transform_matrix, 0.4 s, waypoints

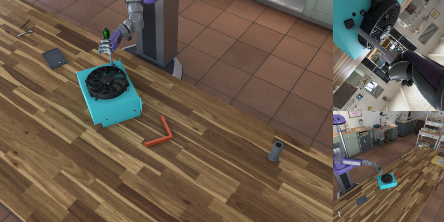R 663 292 267, 65 -75 -10, 74 66 -13, 0, tips 35 65 101, 19 32 74, 5 29 74, -9 26 68, -20 28 64. Base. Camera 1497 1298 1344, -52 -37 -77, -59 81 0
matrix: -0.165 0.743 0.649 0.663 -0.009 0.657 -0.754 0.292 -0.986 -0.130 -0.101 0.267; gripper: 0.000; thumb: 0.035 0.065 0.101; index: 0.019 0.032 0.074; middle: 0.005 0.029 0.074; ring: -0.009 0.026 0.068; little: -0.020 0.028 0.064
base: 0.000 0.000 0.000

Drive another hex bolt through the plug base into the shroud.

matrix: -0.157 0.745 0.649 0.665 -0.012 0.656 -0.755 0.292 -0.988 -0.126 -0.094 0.266; thumb: 0.033 0.069 0.100; index: 0.019 0.032 0.073; ring: -0.010 0.026 0.069; little: -0.017 0.029 0.058
